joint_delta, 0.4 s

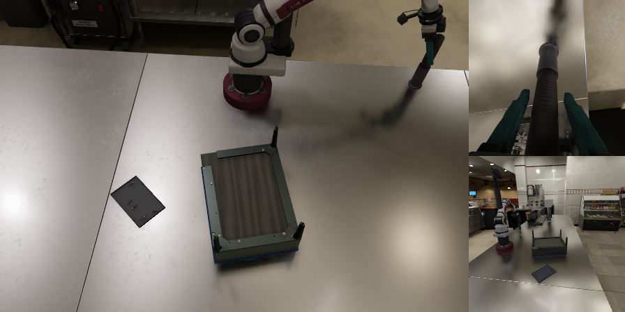R joints -103 53 60 -32 56 27, -83 604 141, 14 38 -92, -94 34 0, 52. Camera 981 36 1108, -54 -5 -84, -8 100 0

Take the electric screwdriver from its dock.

R501506497501493503500
